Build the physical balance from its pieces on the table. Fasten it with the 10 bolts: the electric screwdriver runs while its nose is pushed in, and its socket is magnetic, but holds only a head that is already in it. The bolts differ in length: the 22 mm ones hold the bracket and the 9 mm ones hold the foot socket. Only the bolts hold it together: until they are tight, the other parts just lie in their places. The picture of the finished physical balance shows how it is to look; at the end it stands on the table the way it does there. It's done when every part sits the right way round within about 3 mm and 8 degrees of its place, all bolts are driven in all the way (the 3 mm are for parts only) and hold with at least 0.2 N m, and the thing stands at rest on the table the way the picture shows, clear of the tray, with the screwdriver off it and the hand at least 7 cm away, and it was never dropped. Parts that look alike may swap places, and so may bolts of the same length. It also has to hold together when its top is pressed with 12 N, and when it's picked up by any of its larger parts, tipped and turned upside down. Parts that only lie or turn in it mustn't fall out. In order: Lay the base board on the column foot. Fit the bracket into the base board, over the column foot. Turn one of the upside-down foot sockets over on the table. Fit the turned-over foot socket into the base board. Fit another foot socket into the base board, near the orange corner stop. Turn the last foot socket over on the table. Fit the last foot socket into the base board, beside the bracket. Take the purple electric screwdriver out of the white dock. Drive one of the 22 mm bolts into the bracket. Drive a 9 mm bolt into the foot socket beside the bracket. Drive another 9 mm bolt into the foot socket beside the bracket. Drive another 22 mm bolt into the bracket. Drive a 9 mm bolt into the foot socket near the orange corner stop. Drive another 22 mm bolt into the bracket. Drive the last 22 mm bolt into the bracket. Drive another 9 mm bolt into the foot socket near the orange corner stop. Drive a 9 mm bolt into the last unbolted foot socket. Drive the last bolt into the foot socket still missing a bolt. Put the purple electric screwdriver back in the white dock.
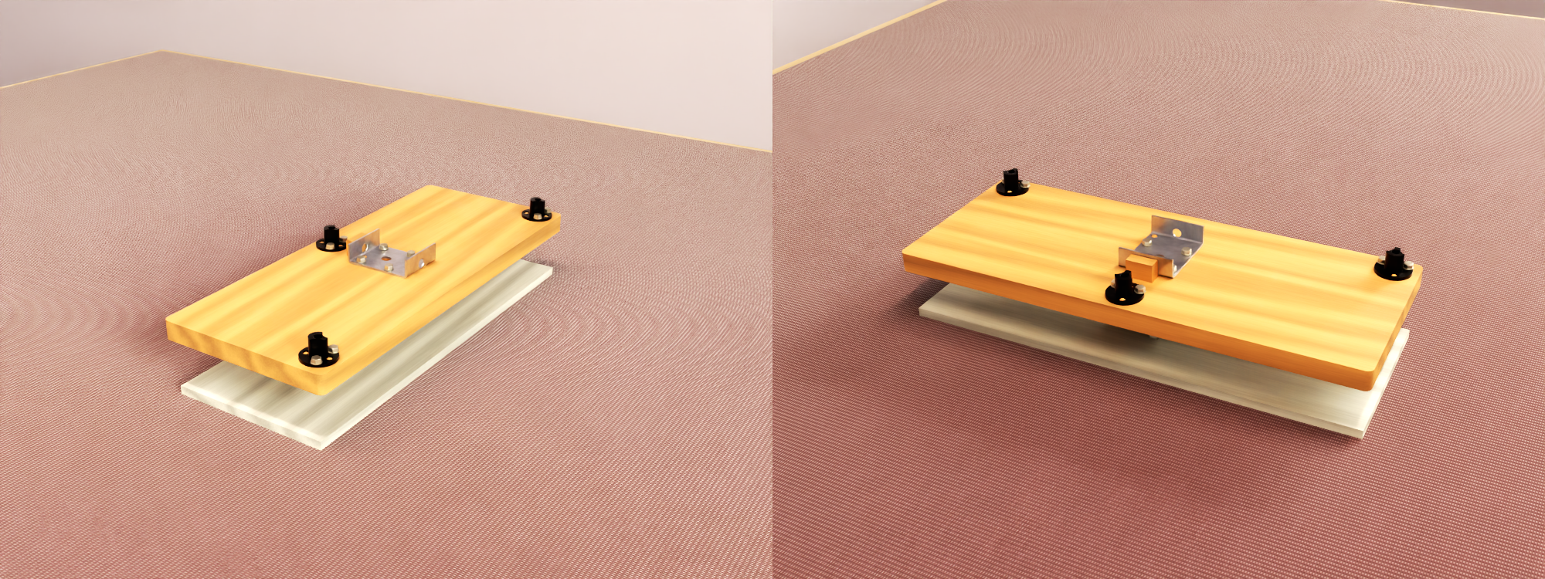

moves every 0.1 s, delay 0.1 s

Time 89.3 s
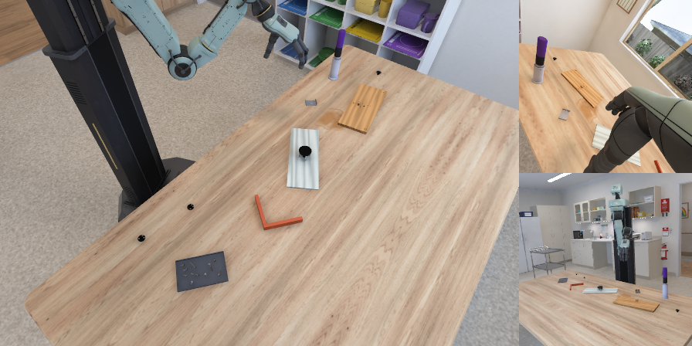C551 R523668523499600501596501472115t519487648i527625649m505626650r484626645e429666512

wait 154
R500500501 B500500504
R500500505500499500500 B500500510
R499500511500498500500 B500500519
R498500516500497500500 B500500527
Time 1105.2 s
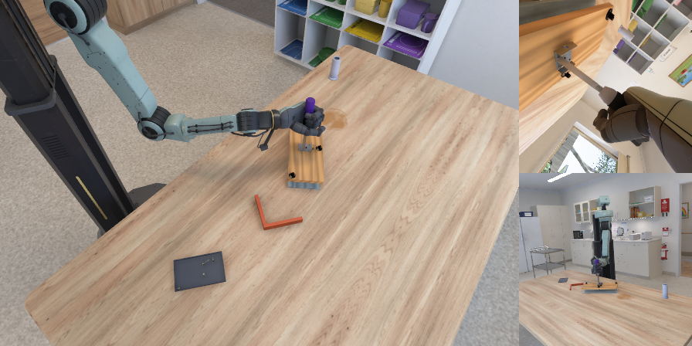C551 R555686447590505456544505590000t544576623i527549577m507548577r487545571e409694462

R500503501
hold
Rm500508495
R501504500
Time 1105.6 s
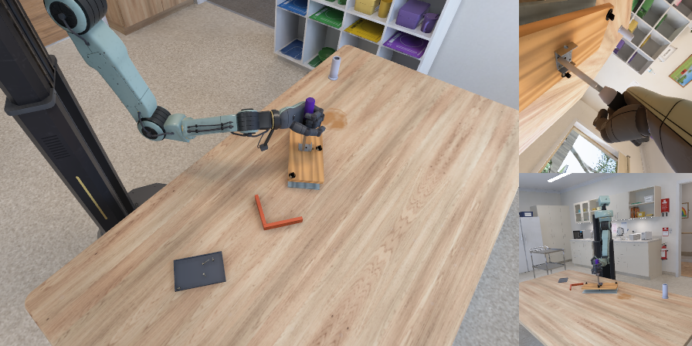C551 R555686447590505456544505590000t544576623i527549577m507548577r487545571e409694462

Rr500502497
hold
R500503501
Rm499508495
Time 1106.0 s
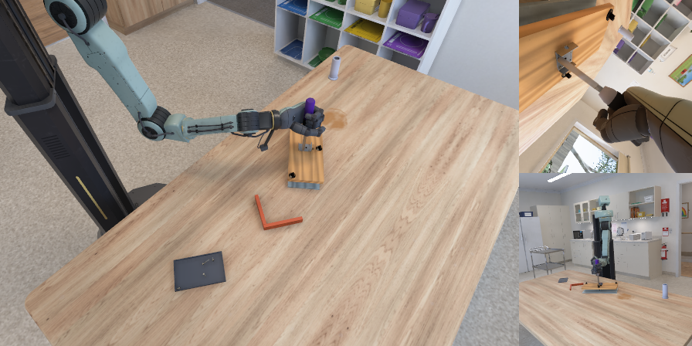C551 R555686447590505456544505590000t544576623i527549577m507548577r487545571e409694462

hold
hold
hold
hold
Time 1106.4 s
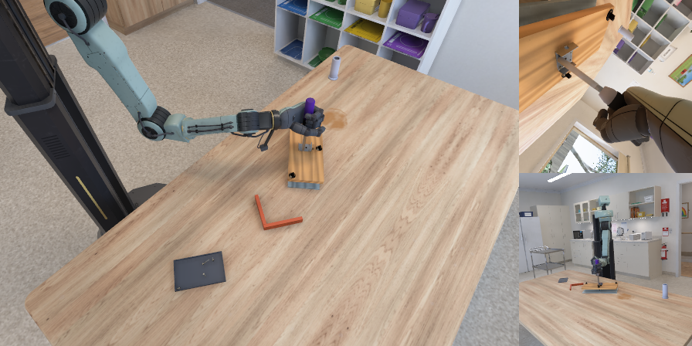C551 R555686447590505456544505590000t544576623i527549577m507548577r487545571e409694462

R500504500
hold
hold
hold
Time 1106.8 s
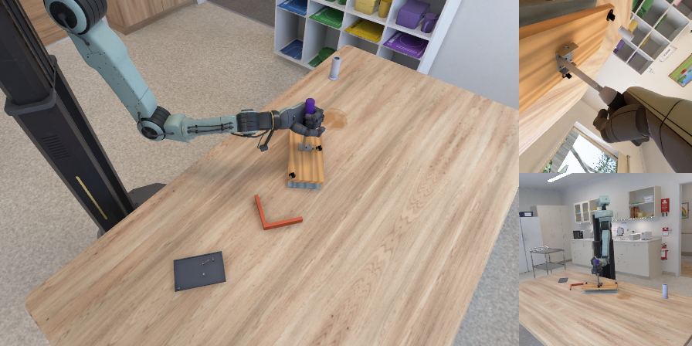C551 R555686447590505456544505590000t544576623i527549577m507548577r487545571e409694462

Rm500508496
hold
hold
Rm501508495
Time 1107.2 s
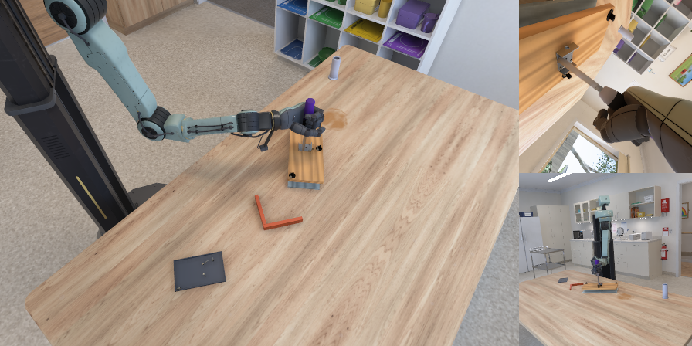C551 R555686447590505456544505590000t544576623i527549577m507548577r487545571e409694462

hold
hold
Rr499502498
hold
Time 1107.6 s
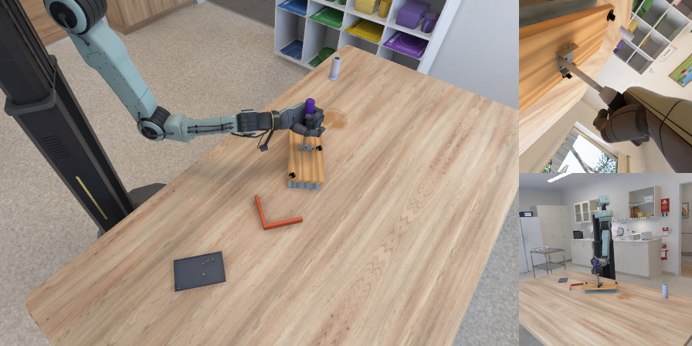C551 R555686447590505456544505590000t544576623i527549577m507548577r487545571e409694462

hold
Rm500508495
R500503500498500499500
hold
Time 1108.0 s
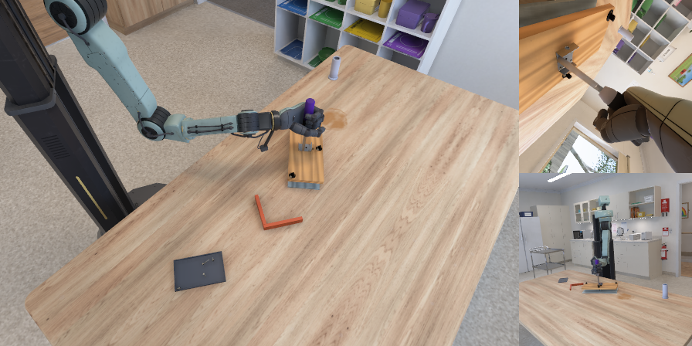C551 R555686447590505456544505590000t544576623i527549578m507548577r486545571e409694462

Rm499508495r500501497
hold
hold
Rr501502497
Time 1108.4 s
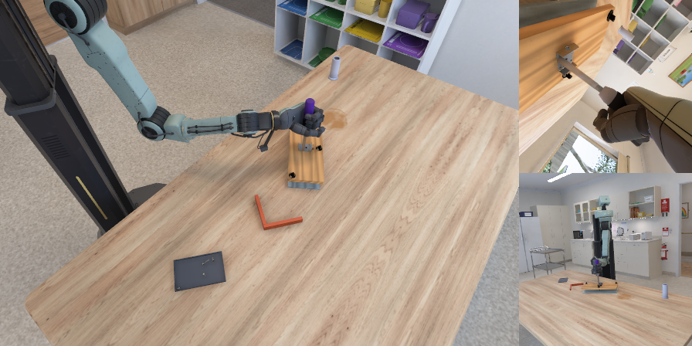C551 R555686447590505456544505590000t544576623i527549578m507548577r486545571e409694462

hold
Rm500508495
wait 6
Rr499502497
hold
hold
hold
Rm501508495
hold
hold
Ri500507492m500508495
hold
Rr500502497
hold
hold
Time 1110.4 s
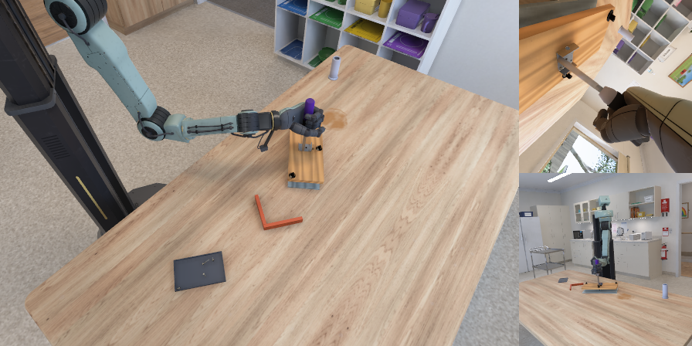C551 R555686447590505456544505590000t544576623i527549577m507548577r486545571e409694462

hold
hold
Ri501507493
Rm499508495
Rr501502497
hold
hold
Rm500508495
hold
Rr500502497
Ri501507493
Rr499502497
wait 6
R501503500499500500500m501508495
R500502501500500501500
R499501503498500500500
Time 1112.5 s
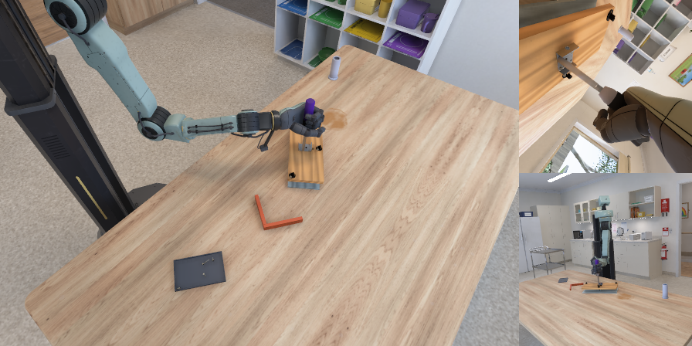C551 R555686446590506456544505590000t544576623i527549578m507548577r486545571e409694462

R497500506496500498500m500508495
R494499510492500496500r500502498
R491498514489500494500
R491499517488500493500
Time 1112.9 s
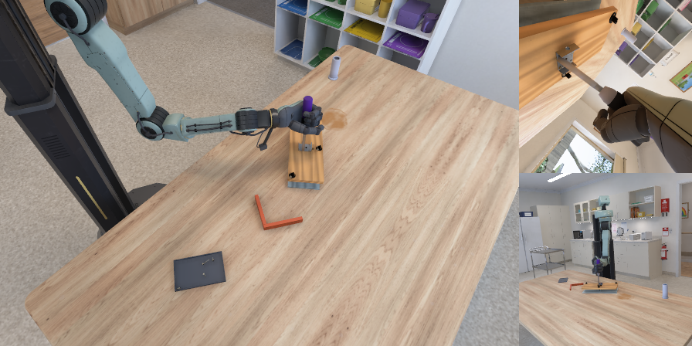C551 R553684450590496456544512589000t544576623i527549578m507548577r487545571e406695464

R491500518488500494500
R491500517488500494500
R491501516489500494500
R494501511
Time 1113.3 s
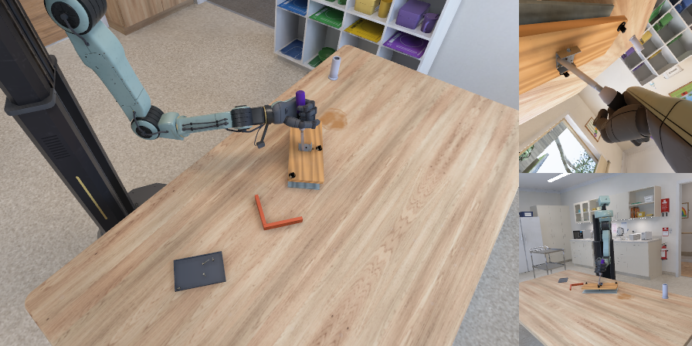C551 R550683457588480458546522586000t544576623i527549578m507548577r487545571e400697466

R498500505498499499500m499508495
R500499502
R500495500
R500489500
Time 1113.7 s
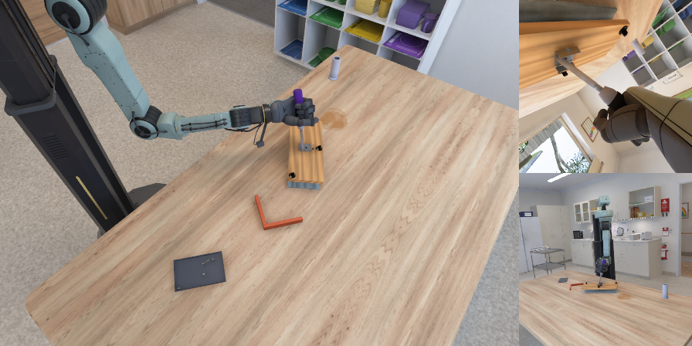C551 R549682458589478459545524586000t544576623i527549577m507548577r487545571e400697466

R499484500
R499487500
hold
hold
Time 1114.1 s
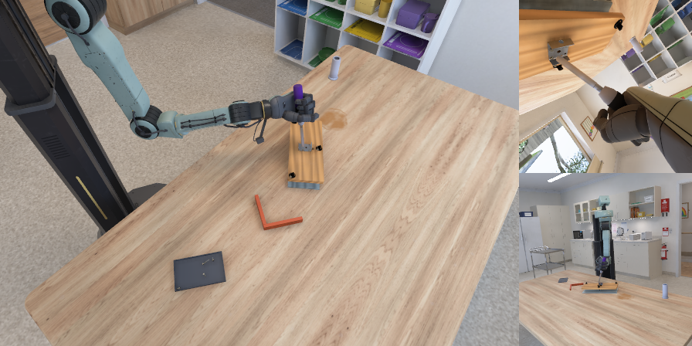C551 R549678458589478459546524586000t544576623i527549577m507548577r487545571e400697466

Rm500508495
hold
hold
R500499499r500502497
hold
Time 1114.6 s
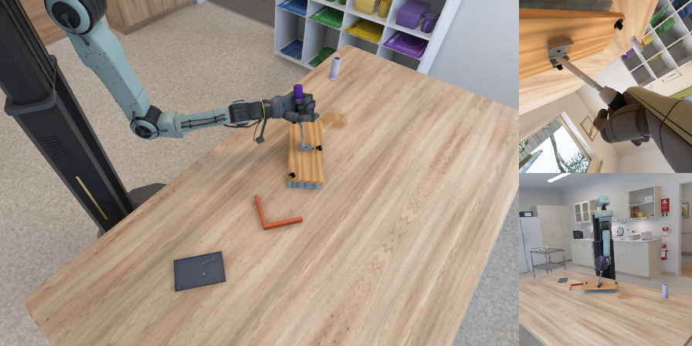C551 R549678458589478459546524586000t544576623i527549577m507548577r487545571e400697466

hold
hold
hold
hold
hold
hold
hold
hold
hold
hold
hold
hold
Rm501508496
hold
hold
hold
hold
Rm499508495
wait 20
R500499500500501501500
R496494494500504500500
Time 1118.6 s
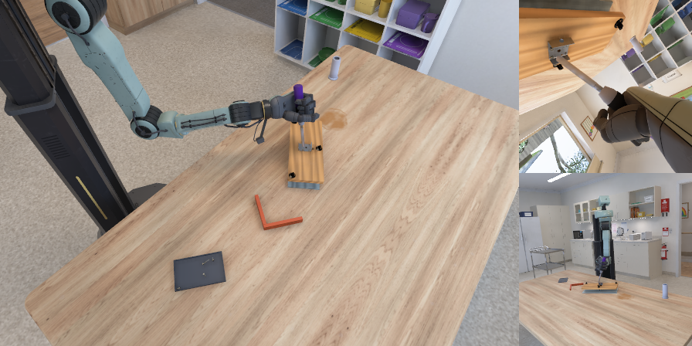C551 R549678458588478458546524585000t544576623i527549577m507548577r487545571e400697466

R490488486501508499500
R487488482502510499500
R487491481502510499500
R487494482502510499500
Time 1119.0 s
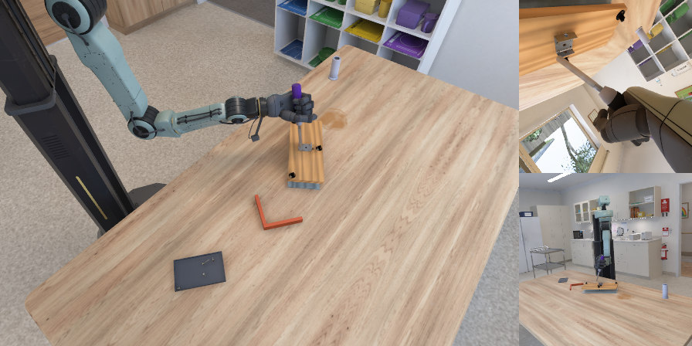C551 R544673450582477447557522579000t544576623i527549577m507548577r487545571e397697466

R488497483502511499500m500508495
R488499483501511499500
R488499483501510499500
R487499483502510499500
